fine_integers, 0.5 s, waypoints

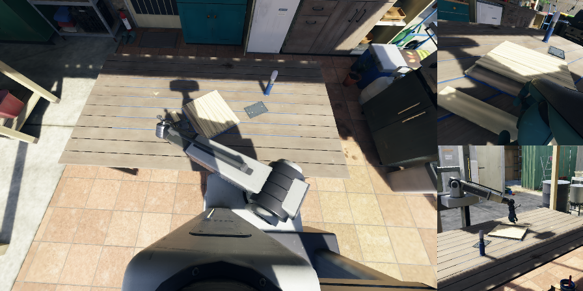R 473 438 23, 28 26 -92, 54 -84 -7, 25, tips 16 17 107, 17 79 105, 7 36 87, -9 32 78, -18 32 70. Base. Camera 9 175 884, 36 1 -93, 3 -100 0
47342,43805,2337,-28034,-8096,-5172,2515,1626,1749,10667,1656,7898,10515,656,3630,8705,-865,3161,7839,-1786,3220,6993,0,0,0

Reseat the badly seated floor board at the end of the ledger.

47128,43808,1339,-28003,-8219,-5145,2536,1622,1744,10677,1656,7914,10519,657,3637,8720,-866,3153,7807,-1755,3249,7067,0,1,0
